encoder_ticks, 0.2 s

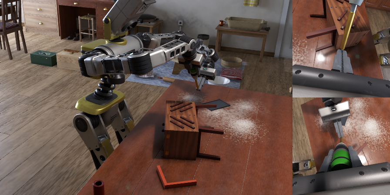R joints 104 12 -88 91 -69 60 -12, 403 138 312, -1 58 -82, 100 0 -1, 37. L joints 69 76 -75 104 -51 67 -74, 401 235 189, 0 -75 -66, -100 0 0, 2. Torso joints 388. Base. Camera 987 -1352 885, -45 79 -41, 86 50 2
3233,2180,1048,3082,1265,2731,1916,37,2828,2909,1195,3229,1473,2805,1208,2,388,0,0,2048

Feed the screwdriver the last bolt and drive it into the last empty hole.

3227,2175,1041,3086,1255,2717,1923,0,2828,2908,1197,3231,1480,2803,1207,0,388,0,0,2048
